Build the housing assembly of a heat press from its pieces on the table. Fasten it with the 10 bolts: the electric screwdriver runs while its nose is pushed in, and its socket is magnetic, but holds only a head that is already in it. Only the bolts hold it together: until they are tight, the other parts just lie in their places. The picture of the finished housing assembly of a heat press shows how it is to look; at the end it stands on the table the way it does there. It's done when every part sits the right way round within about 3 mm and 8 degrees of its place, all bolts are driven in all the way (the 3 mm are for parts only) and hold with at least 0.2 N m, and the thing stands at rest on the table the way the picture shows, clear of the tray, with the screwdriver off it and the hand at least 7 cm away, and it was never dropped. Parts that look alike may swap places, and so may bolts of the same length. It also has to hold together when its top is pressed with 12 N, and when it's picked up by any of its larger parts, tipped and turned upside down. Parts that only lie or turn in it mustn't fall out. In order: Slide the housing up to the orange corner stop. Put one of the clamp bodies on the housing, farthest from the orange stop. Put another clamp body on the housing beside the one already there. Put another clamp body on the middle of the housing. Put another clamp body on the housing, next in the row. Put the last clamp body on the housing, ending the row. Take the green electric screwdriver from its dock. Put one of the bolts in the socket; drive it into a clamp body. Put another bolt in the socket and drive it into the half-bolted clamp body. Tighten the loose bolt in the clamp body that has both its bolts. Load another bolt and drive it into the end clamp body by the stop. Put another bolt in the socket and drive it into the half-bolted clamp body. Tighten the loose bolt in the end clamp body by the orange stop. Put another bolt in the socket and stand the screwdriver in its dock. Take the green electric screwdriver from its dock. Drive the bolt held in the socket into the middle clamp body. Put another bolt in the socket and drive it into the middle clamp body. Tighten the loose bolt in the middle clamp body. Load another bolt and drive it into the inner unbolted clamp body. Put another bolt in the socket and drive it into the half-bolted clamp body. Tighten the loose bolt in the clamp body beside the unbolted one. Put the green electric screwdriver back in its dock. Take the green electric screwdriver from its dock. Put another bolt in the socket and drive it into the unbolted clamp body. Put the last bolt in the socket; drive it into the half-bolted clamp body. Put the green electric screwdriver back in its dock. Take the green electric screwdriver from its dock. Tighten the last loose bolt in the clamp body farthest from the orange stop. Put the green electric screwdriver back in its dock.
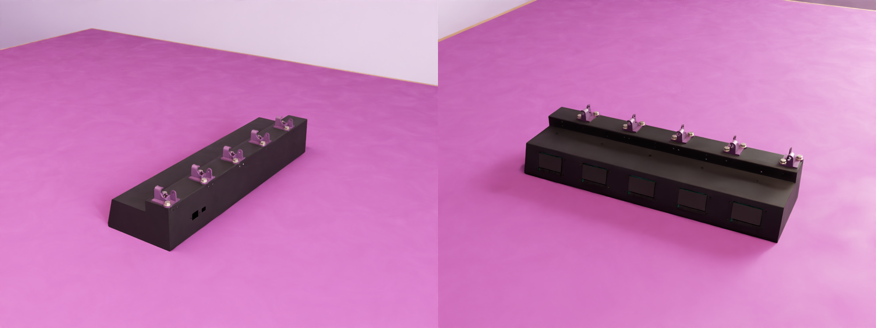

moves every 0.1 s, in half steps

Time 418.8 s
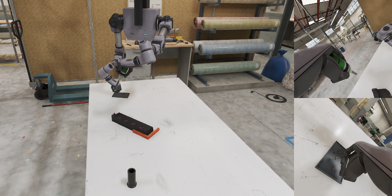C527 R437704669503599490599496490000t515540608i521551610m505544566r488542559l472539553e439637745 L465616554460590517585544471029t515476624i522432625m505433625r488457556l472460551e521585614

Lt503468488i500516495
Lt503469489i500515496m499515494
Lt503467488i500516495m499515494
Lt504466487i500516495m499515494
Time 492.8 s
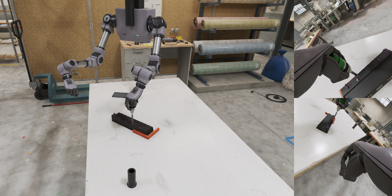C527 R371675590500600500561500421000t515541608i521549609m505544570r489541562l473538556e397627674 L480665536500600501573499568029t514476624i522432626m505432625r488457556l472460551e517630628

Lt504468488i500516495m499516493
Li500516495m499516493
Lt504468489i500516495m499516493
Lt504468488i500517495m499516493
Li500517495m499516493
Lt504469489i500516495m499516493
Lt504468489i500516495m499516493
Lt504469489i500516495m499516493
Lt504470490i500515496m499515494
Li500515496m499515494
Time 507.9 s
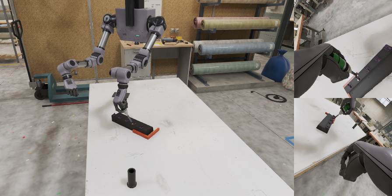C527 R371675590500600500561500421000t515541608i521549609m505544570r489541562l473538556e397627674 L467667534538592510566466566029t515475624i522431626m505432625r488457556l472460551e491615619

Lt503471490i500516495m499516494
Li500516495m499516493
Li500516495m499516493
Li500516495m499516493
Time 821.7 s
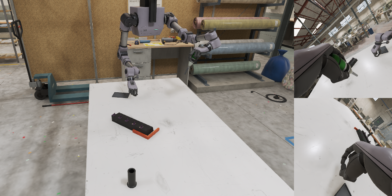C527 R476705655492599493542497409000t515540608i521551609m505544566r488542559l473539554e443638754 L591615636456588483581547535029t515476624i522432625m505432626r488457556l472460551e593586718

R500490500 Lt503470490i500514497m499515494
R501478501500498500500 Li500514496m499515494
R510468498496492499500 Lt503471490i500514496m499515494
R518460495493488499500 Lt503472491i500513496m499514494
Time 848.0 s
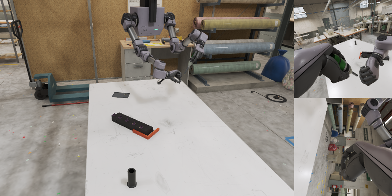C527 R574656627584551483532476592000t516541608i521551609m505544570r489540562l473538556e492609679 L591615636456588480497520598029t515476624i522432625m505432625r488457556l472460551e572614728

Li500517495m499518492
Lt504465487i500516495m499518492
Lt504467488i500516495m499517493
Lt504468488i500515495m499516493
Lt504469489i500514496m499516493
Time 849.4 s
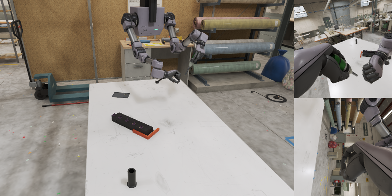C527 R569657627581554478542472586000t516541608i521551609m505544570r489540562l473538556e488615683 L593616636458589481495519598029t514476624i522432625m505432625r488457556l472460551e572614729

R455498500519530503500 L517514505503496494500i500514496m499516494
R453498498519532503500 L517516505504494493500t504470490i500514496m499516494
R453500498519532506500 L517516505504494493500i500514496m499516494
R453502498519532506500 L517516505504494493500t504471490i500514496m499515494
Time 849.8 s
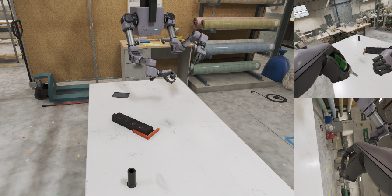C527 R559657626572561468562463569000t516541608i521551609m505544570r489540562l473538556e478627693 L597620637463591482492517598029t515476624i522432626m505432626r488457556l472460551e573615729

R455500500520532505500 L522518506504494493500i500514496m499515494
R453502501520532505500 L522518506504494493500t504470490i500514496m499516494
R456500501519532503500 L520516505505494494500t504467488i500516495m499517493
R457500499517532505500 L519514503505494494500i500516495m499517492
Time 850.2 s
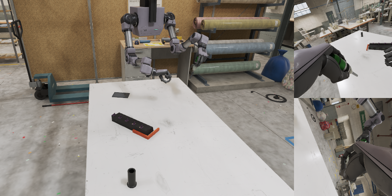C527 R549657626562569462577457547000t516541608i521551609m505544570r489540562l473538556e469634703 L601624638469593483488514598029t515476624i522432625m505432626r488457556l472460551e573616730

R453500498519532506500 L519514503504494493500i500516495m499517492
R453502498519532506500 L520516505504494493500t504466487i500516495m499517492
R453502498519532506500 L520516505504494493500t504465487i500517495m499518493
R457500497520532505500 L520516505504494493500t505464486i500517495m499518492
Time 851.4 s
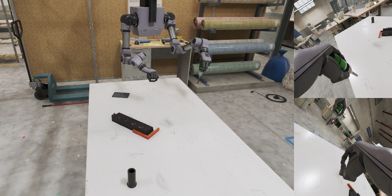C527 R517658625524591467587465465000t516541608i521551609m505544570r489540562l473538556e456640720 L614637642485598489477507597029t515476624i522432625m505432626r488457556l472460551e574618733

R453502495520532507500 L516514503504496493500t504468488i500516495m499517493
R455502497520532507500 L517512502504496493500t504469489i500515496m499516493
R456500495519532506500 L519514503504494493500i500515496m499516493
R456502495519532506500 L520516505504494493500t504468489i500515496m499517493
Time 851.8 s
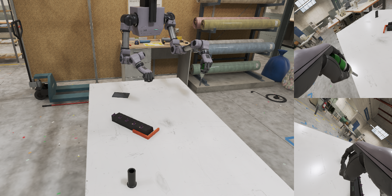C527 R507659624513596477577476441000t516541608i521551609m505544570r489540562l473538556e453640720 L618640643490599492474505596029t515476624i522432626m505432625r488457556l472460551e574618733

R457500494520532507500 L520518505504494493500i500515496
R459500495520530507500 L520516505504494493500t503469489i500515495m499516493
R459500492519530506500 L520514505504494493500i500515496m499516494
R457504494519530506500 L519514503504494493500t503470490i500515496m499516494
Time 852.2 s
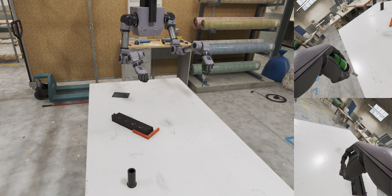C527 R497659623505599490562489422000t516541608i521551609m505544570r489540562l473538556e451639718 L623644644496600495470504595029t515476624i522432625m505432626r488457556l472460551e575618734

R457504497517530508500 L517514502505494494500i500515496m499516494
R463502496514526505500 L514512502504496496500i500515496m499516494
R474500496510518504500 L511506502501498496500i500514496m499516494
R483498498507510504500 L507504501500498497500t503471490i500514496m499515493
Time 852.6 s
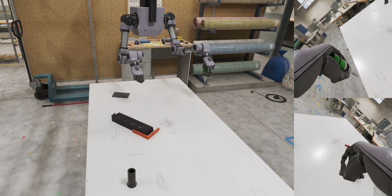C527 R490660623501600499548499412000t516541608i521551609m505544570r489540562l473538556e449638715 L626647645499600497467503594029t515476624i522432626m505432626r488457556l472460551e575618734

Li500514496m499515494
Li500515496m499516493
R501500499500500500500 Lt503466488i500517495m499518493
Lt503466487i500517495m499518492
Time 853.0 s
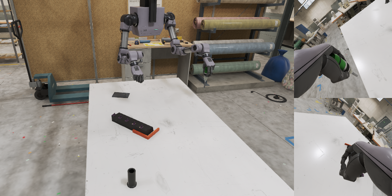C527 R489659623500600500547500412000t516541608i521551609m505544570r489540562l473538556e449638715 L626647645499600497467503594029t515476624i522432626m505432626r488457556l472460551e575618734

Li500517495m499518492
Li500517495
Lt504467488i500517495m499518492
Li500516495m499518492
Li500516495m499518492 B504498498
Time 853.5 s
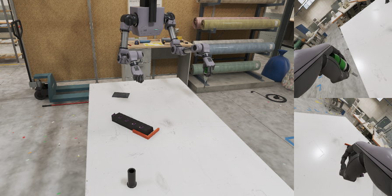C527 R489660623500600500547500412000t516541608i521551609m505544570r489540562l473538556e449638715 L626647645499600497467503594029t514476624i522432625m505432626r488457556l472460551e575618734

Lt504469489i500516495m499517493 B510496495
Li500515495m499516493 B516494492
Lt504470490i500515496 B521491489
Li500514496m499516493 B527488485
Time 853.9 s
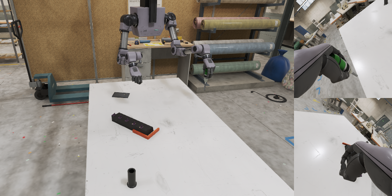C527 R486660616500600500545500411000t516541608i521551609m505544570r489540562l473538556e448638709 L623647634499600497469503595029t515476624i522432625m505432625r488457556l472460551e575618725

Lt504469489i500515496m499516493 B532486482
Li500515496m499516493 B537485480
Lt504468489i500516496m499517493 B543482477
Lt504467488i500516495m499517493 B548479475
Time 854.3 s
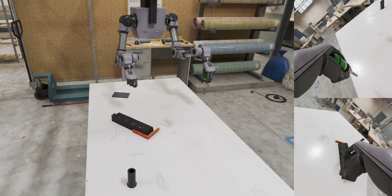C527 R478660599500600500539500408000t516541608i521551609m505544570r489540562l473538556e446638696 L616647608499600497476503597029t515476624i522432626m505432625r488457556l472460551e573618704

R498498496 Lt504468488i500516495m499517493 B551478473
Lt503469489i500515495m499516493 B555476470
Li500515496m499516493 B557475468
Lt504467488i500516495m499517493 B560473467
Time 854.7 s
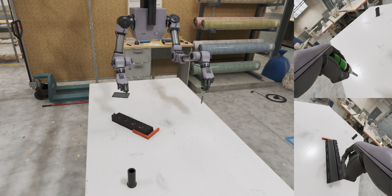C527 R463660576500600500530500405000t516541608i521551609m505544570r489540562l473538556e441638676 L602647572499600497485503599029t515476624i522432625m505432625r488457556l472460551e568618673

Lt504468489i500515496m499517493 B563472466
Lt504469489i500515496m499516493 B565471465
Li500515495m499516493 B567470464
Lt503470490i500515496m499516494 B567470464
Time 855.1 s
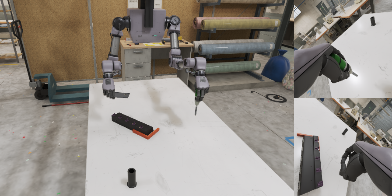C527 R444659549500600500520500402000t516541608i521551609m505544570r489540562l473538556e432638652 L581647531498600497495503600029t515476624i522432625m505432625r488457556l472460551e559618635

Lt503468488i500516495m499517493 B567471464
Lt503467488i500516495m499517493 B568470463
L498496496500500500500i500516495m499517493 B565471465
L500500503i500516495 B565471464
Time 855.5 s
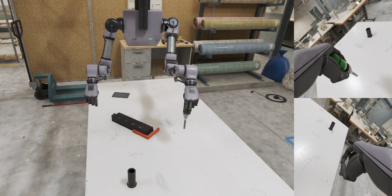C527 R422659526500600500509500400000t516541608i521551609m505544570r489540562l473538556e421638628 L556647492498600498506502600029t514476624i522432625m505432626r488457556l472460551e545618598

Lt504468489i500515496m499517493 B562472466
Lt504469489i500515496m499516493 B561473467
Li500515496m499516493 B559474468
Lt504470490i500515496 B556476470
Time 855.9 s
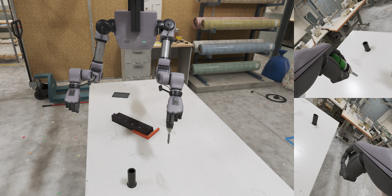C527 R399659506500600500499500400000t516541608i521551609m505544570r489540562l473538556e409638609 L529647460498600498516502599029t514476624i522432626m505432625r488457556l472460551e529618566

Li500515496m499516494 B552478472
Li500514496m499516494 B548479474
Li500514496m499515494 B542481477
Lt503471490i500514496m499515493 B538484480
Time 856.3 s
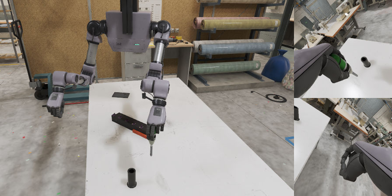C527 R381659493500600500492500400000t516541608i521551609m505544570r489540562l473538556e398638594 L507647437498600498523502597029t515476624i522432626m505432626r488457556l472460551e514618542

Li500514496m499515494 B534486482
Li500515496m499516493 B528488485
Lt504467488i500516495m499517493 B523490487
Li500517495 B516494491
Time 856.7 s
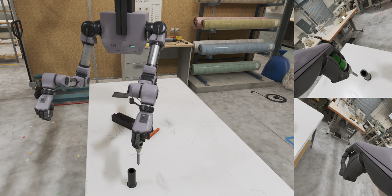C527 R369659486500600500487500401000t516541608i521551609m505544570r489540562l473538556e390638585 L493647425498600498528502596029t515476624i522432626m505432625r488457556l472460551e504618527

Li500517495 B510496494
Li500516495 B505498498
Li500516495m499517493
Li500516495m499517493
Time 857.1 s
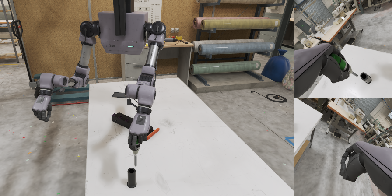C527 R368660485500600500487500401000t516541608i521551609m505544570r489540562l473538556e389638583 L492647423498600498528502596029t515476624i522432625m505432625r488457556l472460551e502618524

Li500516495m499517493
Li500516495m499517493
Li500516495
Li500516495
Li500516495
Li500516495
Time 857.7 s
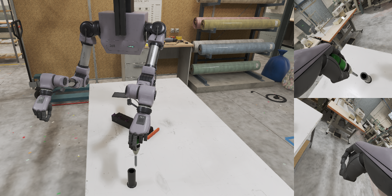C527 R368660485500600500487500401000t516541608i521551609m505544570r489540562l473538556e389638583 L492647423498600498528502596029t515476624i522432625m505432625r488457556l472460551e502618524

Li500516495
Li500516495
Li500516495
Li500516495
Li500516495
Li500516495
Li500516495
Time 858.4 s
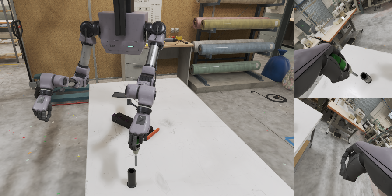C527 R368660485500600500487500401000t516541608i521551609m505544570r489540562l473538556e389638583 L492647423498600498528502596029t515476624i522432625m505432625r488457556l472460551e502618524

Li500516495
Li500516495
Li500516495
Li500516495
Li500516495m499518492
Li500516495m499518492
Li500516495
Li500516495m499518492
Lt504466487i500516495m499518492
Li500517495m499518492
Li500517495m499518492
Li500517495m499518492
Li500517495m499518492
Li500516495m499518492
L496506502i500516495m499518493
L490516505t504467488i500516495m499517493
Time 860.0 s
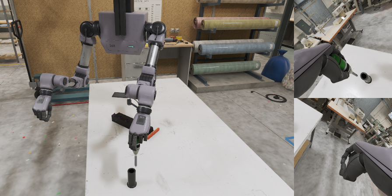C527 R368660485500600500487500401000t516541608i521551609m505544570r489540562l473538556e389638583 L492648423498600498528503596029t515476624i522432625m505432625r488457556l472460551e502618525

L482530508i500516495m499517493
L478544507i500516495
L482552505t504468489i500515496m499517493
L489554503t504469489i500515495m499516493
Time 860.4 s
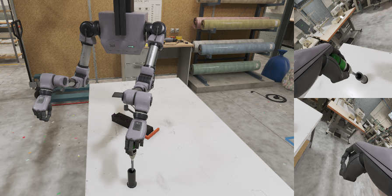C527 R368660485500600500487500401000t516541608i521551609m505544570r489540562l473538556e389638583 L488657424498600498528502596029t515476624i522432625m505432625r488457556l472460551e500620527

L494552500i500515495m499516493
L497552500t503470490i500515496m499516494
L499550501t504467487i500516495m499517492
L499546501t504465487i500517495m499518492
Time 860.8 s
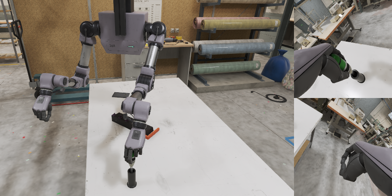C527 R368660485500600500487500401000t516541608i521551609m505544570r489540562l473538556e389638583 L487669425498600498528502596029t515476624i522432625m505432625r488457556l472460551e500621528

L500532500i500517495m499518492
L501522499t504464486i500518495m499519492
L501512499t504465487i500517495m499518492
Lt504467488i500516495m499517493
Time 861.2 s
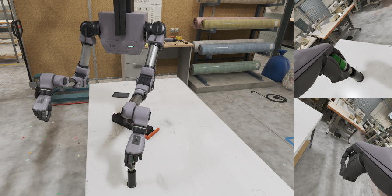C527 R368660485500600500487500401000t516541608i521551609m505544570r489540562l473538556e389638583 L487675425498600498528502596029t515476624i522432625m505432625r488457556l472460551e501621528

Lt503468488i500516495m499517493
Lt503469489i500515495m499516493
Li500515496m499516493
Li500515496m499516493
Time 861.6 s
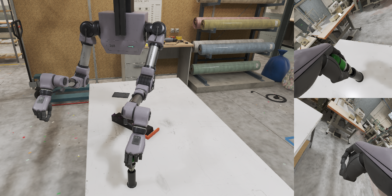C527 R368660485500600500487500401000t516541608i521551609m505544570r489540562l473538556e389638583 L487675425498600498528502596029t514476624i522432625m505432625r488457556l472460551e501621529

Li500515496m499516493
Li500515495m499516493
Li500515495m499516493
Li500515496m499516494
